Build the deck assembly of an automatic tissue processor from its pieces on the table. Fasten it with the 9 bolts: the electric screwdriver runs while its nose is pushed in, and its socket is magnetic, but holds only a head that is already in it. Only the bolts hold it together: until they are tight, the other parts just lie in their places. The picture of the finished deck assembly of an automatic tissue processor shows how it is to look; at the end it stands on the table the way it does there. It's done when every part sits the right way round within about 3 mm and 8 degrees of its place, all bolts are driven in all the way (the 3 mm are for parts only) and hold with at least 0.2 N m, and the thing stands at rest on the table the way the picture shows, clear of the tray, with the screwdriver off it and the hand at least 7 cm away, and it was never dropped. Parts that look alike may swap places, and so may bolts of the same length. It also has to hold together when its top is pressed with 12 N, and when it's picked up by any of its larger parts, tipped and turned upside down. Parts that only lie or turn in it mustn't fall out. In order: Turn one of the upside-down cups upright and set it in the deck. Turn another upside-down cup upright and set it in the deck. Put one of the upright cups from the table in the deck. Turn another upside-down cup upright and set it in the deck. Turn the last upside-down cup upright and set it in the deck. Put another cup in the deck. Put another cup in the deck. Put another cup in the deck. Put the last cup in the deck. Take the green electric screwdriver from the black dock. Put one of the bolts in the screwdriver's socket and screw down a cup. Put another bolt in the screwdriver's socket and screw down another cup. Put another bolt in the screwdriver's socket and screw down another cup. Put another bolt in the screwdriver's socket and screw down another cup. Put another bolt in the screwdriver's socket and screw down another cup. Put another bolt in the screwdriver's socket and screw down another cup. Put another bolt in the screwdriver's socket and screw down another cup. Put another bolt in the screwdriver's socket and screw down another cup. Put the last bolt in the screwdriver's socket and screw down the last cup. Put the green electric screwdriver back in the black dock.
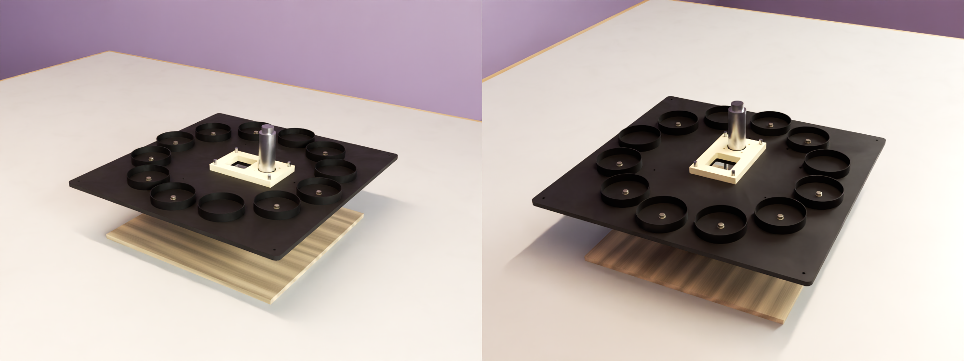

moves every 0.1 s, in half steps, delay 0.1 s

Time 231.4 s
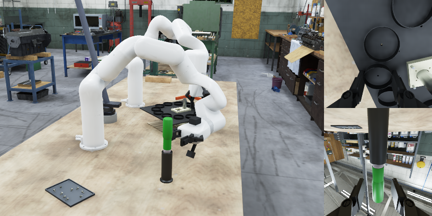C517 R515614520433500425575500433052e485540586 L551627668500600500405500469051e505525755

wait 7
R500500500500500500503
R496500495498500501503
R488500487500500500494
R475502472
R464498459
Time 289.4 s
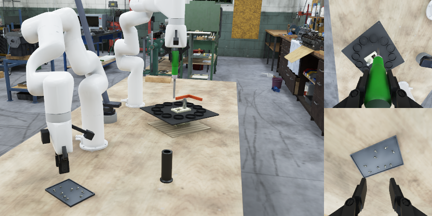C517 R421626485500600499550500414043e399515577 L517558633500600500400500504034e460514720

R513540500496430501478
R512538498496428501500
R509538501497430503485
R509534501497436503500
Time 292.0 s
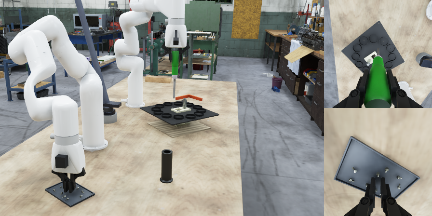C517 R425644486499600494599500485010e387523565 L517558633500600500400500504034e460514720

R500508500
R501508502
R501508502
R500508500
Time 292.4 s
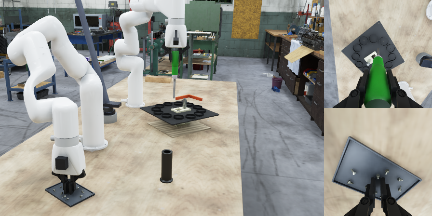C517 R425646486499600494599500485010e386524564 L517558633500600500400500504034e460514720

hold
R500500500 L500500500
hold
hold
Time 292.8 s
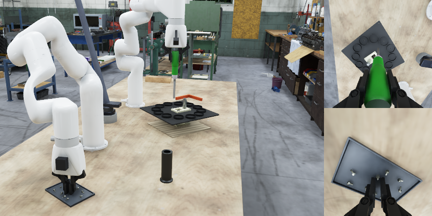C517 R425646486499600495599500485010e386524564 L517559633500600500400500504034e460514720

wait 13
R500498500
R499498498
R499502498
R500504500
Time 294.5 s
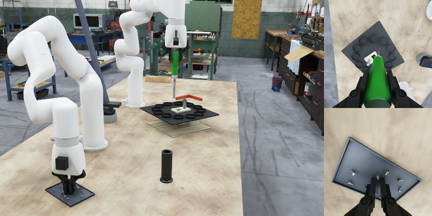C517 R425646486499600494599500485010e386524564 L517559633500600500400500504034e460514720

R500504500
R500500500 L500500500
hold
hold
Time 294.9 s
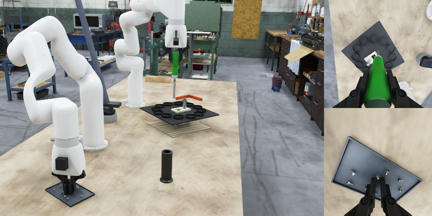C517 R425646486499600495599500485010e386524564 L517559633500600500400500504034e460514720

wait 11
R500500500500500500490
hold
R500502500
hold
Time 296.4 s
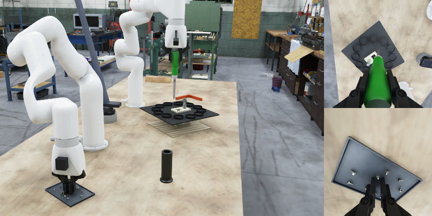C517 R425646486499600494599500485003e386524564 L517559633500600500400500504034e460514720

hold
hold
hold
hold
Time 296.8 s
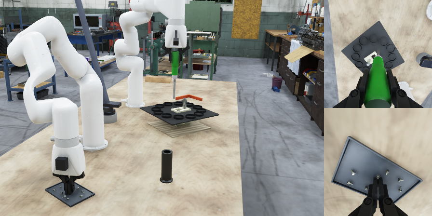C517 R425646486499600494599500485002e386524564 L517559633500600500400500504034e460514720

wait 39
R500498500 L501498502
R501484502 L504500511
R507468508 L507500523496500499500
R523450528502500499500 L512502538489500499500
R542446554506500500500 L515506548482500502500
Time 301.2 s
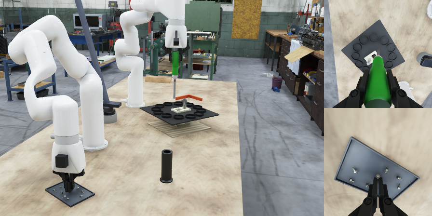C517 R426642487499600494599500485002e388522569 L518559636501600498400501504034e462512728

R555442571511498501500 L517514555475500501500
R558446578515498502500 L516516560467500502500
R563446581519498500500 L514512565458500500500
R566450584525498499500 L518508572454500500500e554562680
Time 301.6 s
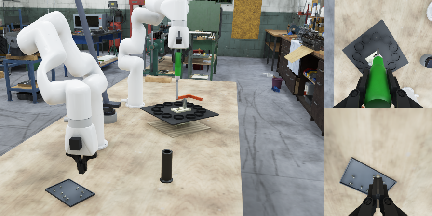C517 R437630501499600501599501486002e386520580 L521563648500598479400500503034e481514763

R569458587529498499500 L517508574454502500500
R573464593531496499500 L517510574456502499500
R575470594533496498500 L517506568458500500500
R576474596535496498500 L515508562465500501500
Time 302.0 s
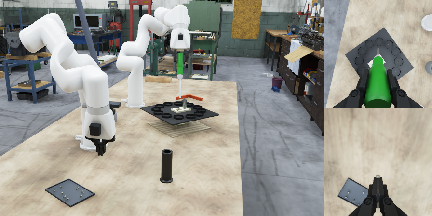C517 R451622519499598520599503488002e384522579 L525565662500586449400502503034e483529793

R572480591533496498500e512498459 L514506552473500502500e486572578
R572484591533496498500 L514506544479500500500
R572488591533498498500 L512504538485500500500
R572492591533498498500 L508504531492500500500
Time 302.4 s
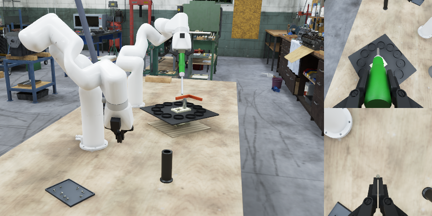C517 R466618538499591541600504492002e388521571 L528566673500575434400503503034e479542806

R572494591532498496500 L505502524496500501500
R575496592532498496500 L505502515
R573498593532498496500
R570500591532498496500
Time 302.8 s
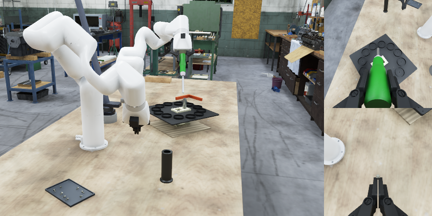C517 R480617556499580560600505495002e398518562 L529567677500573432400502503034e478545808

R573498595532498496500
R576498596532500496500e564502449
R575496594530500497500
R575498594532500496500
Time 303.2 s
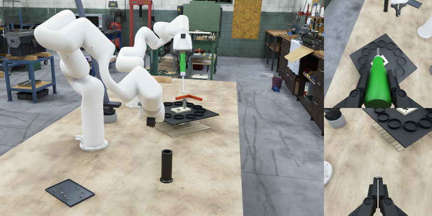C517 R495617575499565576600504498002e412518553 L529567677500573432400502503034e478545808

R577496593530500495500
R579498593530500495500
R575498594528500496500
R571498595527502498500
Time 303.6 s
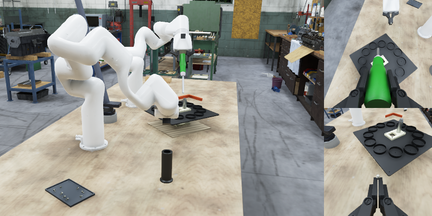C517 R510616594499547588600502500002e426526539 L529567677500573432400502503034e478545808

R570500598522502497500
R566504592516502497500e580550467
R558506591512502498500
R546510582508502500500
